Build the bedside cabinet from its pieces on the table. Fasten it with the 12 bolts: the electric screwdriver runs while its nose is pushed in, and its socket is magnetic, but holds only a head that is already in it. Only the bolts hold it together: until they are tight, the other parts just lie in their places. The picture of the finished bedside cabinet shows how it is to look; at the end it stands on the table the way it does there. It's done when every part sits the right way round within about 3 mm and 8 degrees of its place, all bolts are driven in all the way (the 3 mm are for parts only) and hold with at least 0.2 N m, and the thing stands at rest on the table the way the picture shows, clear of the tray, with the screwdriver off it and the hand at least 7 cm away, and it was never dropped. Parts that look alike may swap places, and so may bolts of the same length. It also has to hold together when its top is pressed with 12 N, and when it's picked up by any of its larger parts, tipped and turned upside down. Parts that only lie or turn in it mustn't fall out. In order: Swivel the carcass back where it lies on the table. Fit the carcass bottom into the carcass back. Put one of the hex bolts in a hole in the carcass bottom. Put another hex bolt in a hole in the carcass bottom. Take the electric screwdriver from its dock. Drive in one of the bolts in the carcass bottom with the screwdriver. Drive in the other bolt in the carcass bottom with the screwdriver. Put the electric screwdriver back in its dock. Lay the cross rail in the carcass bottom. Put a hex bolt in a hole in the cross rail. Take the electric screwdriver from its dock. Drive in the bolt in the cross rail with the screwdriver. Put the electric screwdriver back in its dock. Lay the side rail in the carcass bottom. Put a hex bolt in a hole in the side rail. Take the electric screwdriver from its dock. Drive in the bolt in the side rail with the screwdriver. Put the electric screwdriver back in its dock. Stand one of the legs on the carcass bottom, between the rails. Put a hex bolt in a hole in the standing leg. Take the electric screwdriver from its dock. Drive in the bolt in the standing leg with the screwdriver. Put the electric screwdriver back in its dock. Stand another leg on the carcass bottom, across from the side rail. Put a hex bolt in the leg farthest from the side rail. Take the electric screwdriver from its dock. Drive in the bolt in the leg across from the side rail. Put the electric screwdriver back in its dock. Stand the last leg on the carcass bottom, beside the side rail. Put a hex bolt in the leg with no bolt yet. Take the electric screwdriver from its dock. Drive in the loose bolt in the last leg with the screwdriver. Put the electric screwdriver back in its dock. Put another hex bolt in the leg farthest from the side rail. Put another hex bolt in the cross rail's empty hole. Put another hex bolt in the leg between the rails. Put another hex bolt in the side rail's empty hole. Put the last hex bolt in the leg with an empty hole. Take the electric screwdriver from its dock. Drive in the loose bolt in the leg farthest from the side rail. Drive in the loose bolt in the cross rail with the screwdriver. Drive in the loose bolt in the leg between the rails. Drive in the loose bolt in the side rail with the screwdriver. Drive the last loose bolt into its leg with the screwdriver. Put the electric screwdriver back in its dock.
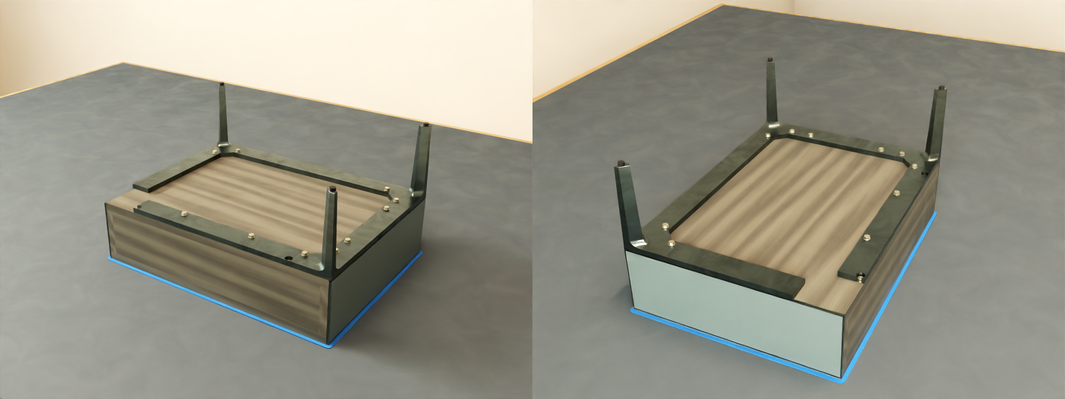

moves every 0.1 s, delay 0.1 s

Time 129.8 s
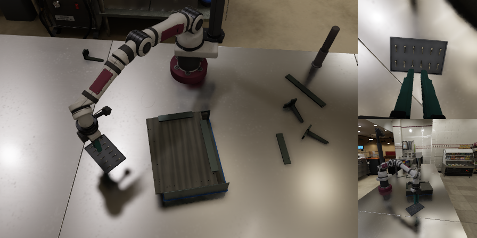C557 R427763383496600499567502426013

R526517504493506508500
R528516504493506507500
R522513504494505505500
R515508504496503503500
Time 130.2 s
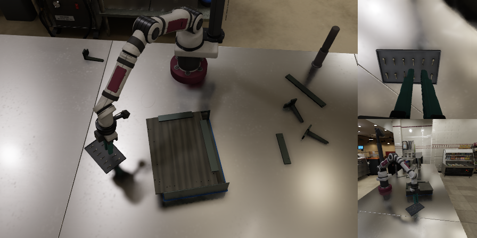C557 R437770385485598490561502421013

R509504503498501501500
hold
hold
hold
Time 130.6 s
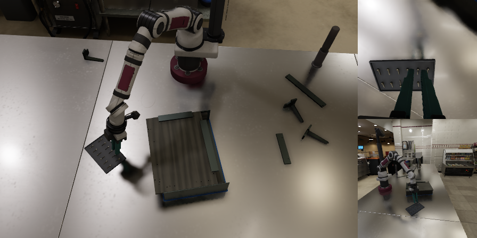C557 R440771386483598488559501420013

hold
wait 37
R500501499
R499505499
R499510499
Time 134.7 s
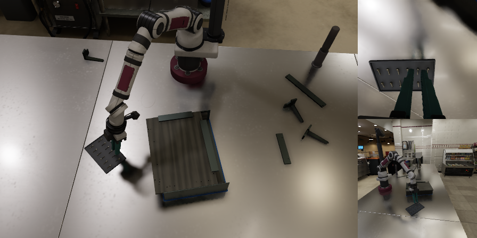C557 R440772386483598488559501420013

R500513498500499500500
R501512498
R501509499
R500504499
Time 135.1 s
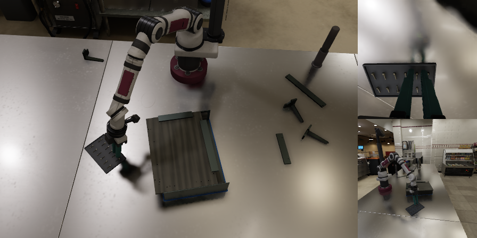C557 R440777385483598488560501420013

hold
hold
R500500500500499500487
hold
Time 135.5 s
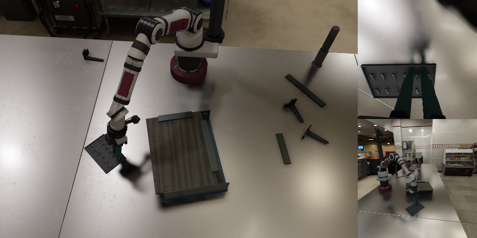C557 R440777385483598488560501420013

hold
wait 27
R500498500
R500495500
R502490500500502499500
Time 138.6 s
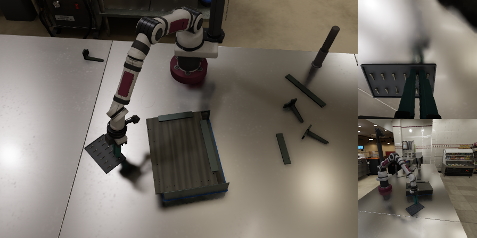C557 R440777385483598488561501421006

R503486500500503498500
R506484500500505495500
R509484500500507493500
R513486499501510491500
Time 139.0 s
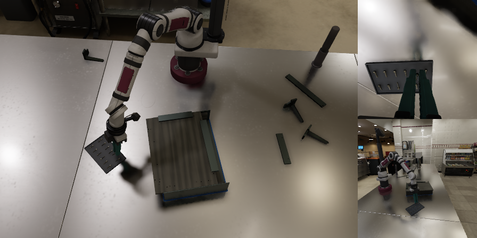C557 R442771385487598488556498417006

R516489498501512488500
R518492497501514486500
R520493496501514486500
R521494494501513486500
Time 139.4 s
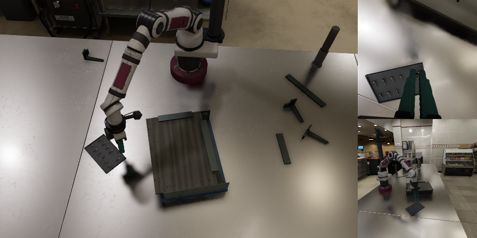C557 R449767384502600491539491408006

R522494493500512485500
R522494491500512485500
R523494490500512485500
R523495489500511484500
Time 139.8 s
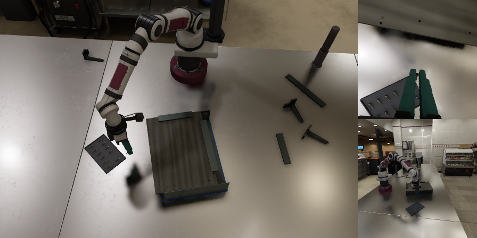C557 R457764381518598490522486403006

R523495488499511484500
R522494486499511484500
R522492485499511484500
R521491485499510483500
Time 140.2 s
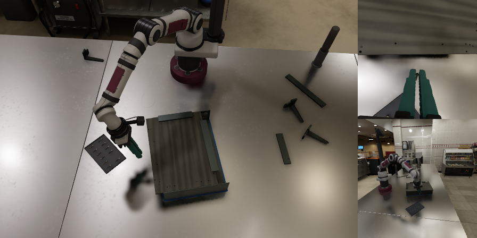C557 R468761375539591485500483401006

R521490485498510483500
R520489484498509483500
R518489483498509483500
R517488482497509482500
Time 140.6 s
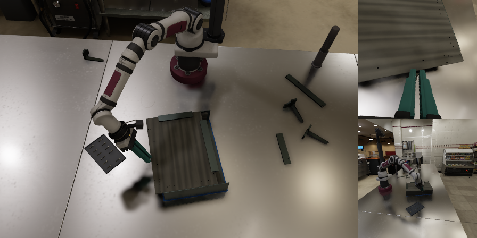C557 R477757369557579477483484403006

R516488482497509482500
R514489483497508482500
R513489483497507482500
R511490483496507482500
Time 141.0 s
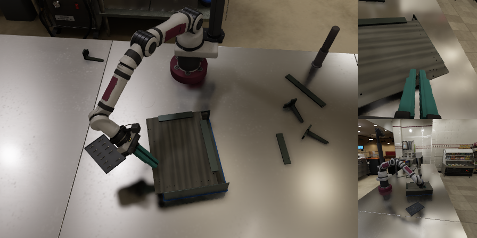C557 R483752362570564468470487406006

R510491483496507483500
R508496485497506485500
R507501488497505486500
R505505492497504490500
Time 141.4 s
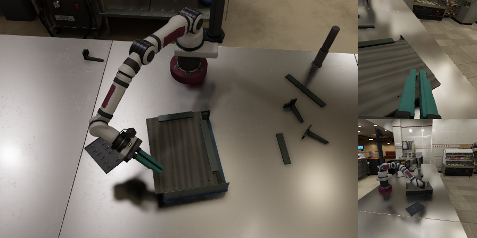C557 R487749355581542459458492410006

R502507495498503493500
R501508497
R500507499
R500505500
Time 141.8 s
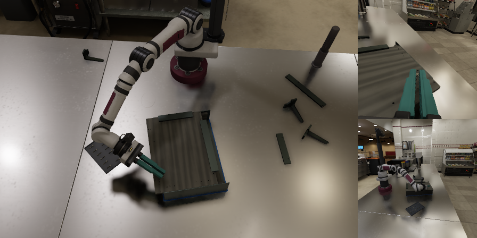C557 R489752353583534455454494411006

hold
hold
hold
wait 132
R500498500
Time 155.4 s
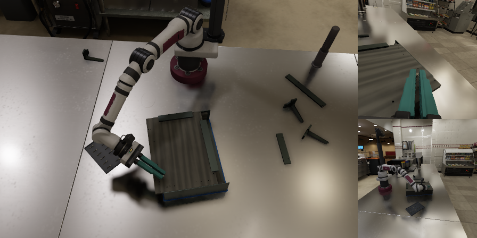C557 R488752353583534455454494411006

R501495501
R500491502500499501500
R499487503500498503500
R497485506501497507500
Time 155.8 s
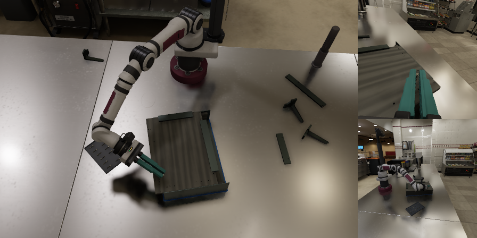C557 R488749354582536456455493411006

R496486510502497511500
R494488513502495514500
R493492515502494516500
R491497517503493517500
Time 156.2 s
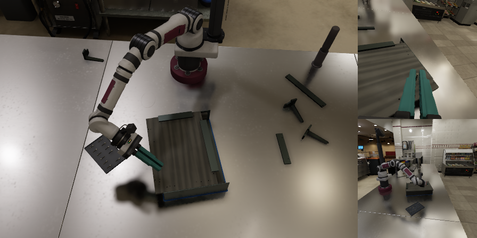C557 R486744359576551461462487408006

R489501518503492518500
R486503518502491518500
R485504516501491518500
R484506516501491518500
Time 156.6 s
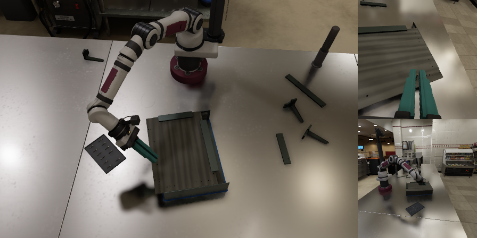C557 R480745366565570470477481405006

R483508517502491517500
R481509517502490517500
R480509516501490517500
R479509515501489517500
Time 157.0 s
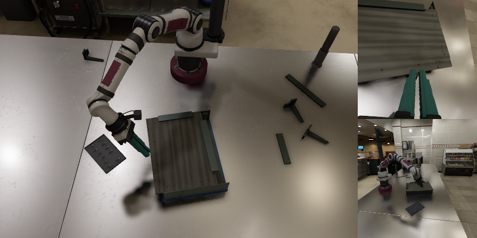C557 R474748372552583478492479403006

R479509515500489517500
R479509514500489516500
R479508513500488516500
R479508513501488516500
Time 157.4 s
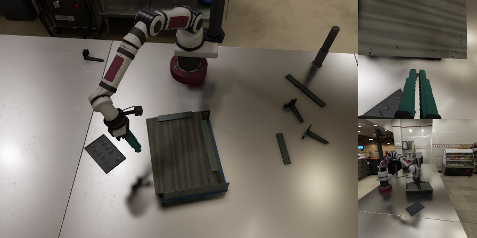C557 R465751378534593484512479403006

R478508512500488516500
R478509511500487515500
R478510509500487515500
R479512507500487514500
